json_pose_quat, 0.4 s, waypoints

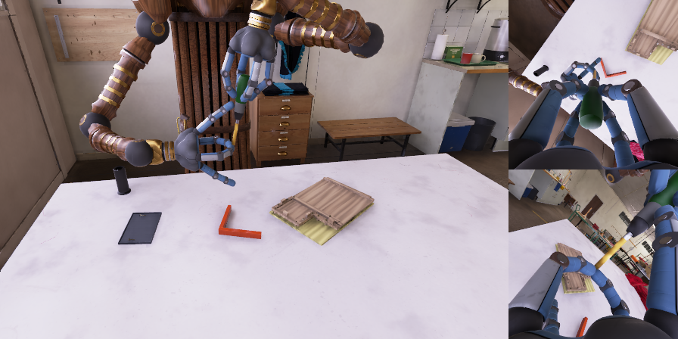R 597 3 231, 0 100 0, 100 0 -1, 0, tips 0 -8 163, 133 0 168, 0 7 163, -133 0 168. L 599 33 397, -1 -24 -97, -11 97 -23, 30, tips 0 25 178, 26 0 178, 1 -24 178, -23 -1 178. Base. Camera 1467 -108 629, -86 18 -48, 19 98 1
{"right": {"position": [0.597, 0.003, 0.231], "rotation": [0.501, -0.503, -0.498, -0.498], "gripper": 0.000, "thumb": [0.000, -0.008, 0.163], "index": [0.133, 0.000, 0.168], "middle": [0.000, 0.007, 0.163], "ring": [-0.133, 0.000, 0.168]}, "left": {"position": [0.599, 0.033, 0.397], "rotation": [0.011, 0.054, -0.991, 0.119], "gripper": 0.030, "thumb": [0.000, 0.025, 0.178], "index": [0.026, 0.000, 0.178], "middle": [0.001, -0.024, 0.178], "ring": [-0.023, -0.001, 0.178]}, "base": [0.000, 0.000, 0.000]}

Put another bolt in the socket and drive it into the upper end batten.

{"right": {"position": [0.598, 0.003, 0.232], "thumb": [0.000, -0.005, 0.162], "index": [0.132, 0.000, 0.168], "middle": [0.001, 0.004, 0.160]}, "left": {"position": [0.599, 0.033, 0.398], "rotation": [0.005, 0.011, -0.992, 0.122], "gripper": 0.015, "thumb": [0.004, -0.003, 0.160], "index": [-0.018, 0.005, 0.146], "middle": [0.000, 0.015, 0.151], "ring": [0.004, -0.004, 0.161]}}
